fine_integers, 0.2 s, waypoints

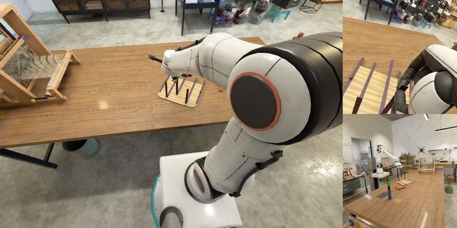R 608 43 231, 21 8 -98, 78 -62 11, 0, tips 24 58 154, 27 75 156, 9 64 89, -15 61 79, -31 59 72. Base. Camera 10 149 789, 53 -6 -85, -12 -99 0
60807,4320,23102,27884,13622,3462,0,2431,5810,15367,2667,7492,15572,917,6430,8885,-1471,6087,7926,-3147,5937,7210,0,0,0

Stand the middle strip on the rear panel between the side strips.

60892,4265,22280,27855,13613,3484,0,2730,6909,14866,2873,6336,14876,915,6448,8851,-1497,6061,7939,-3037,5929,7276,-8,1,0
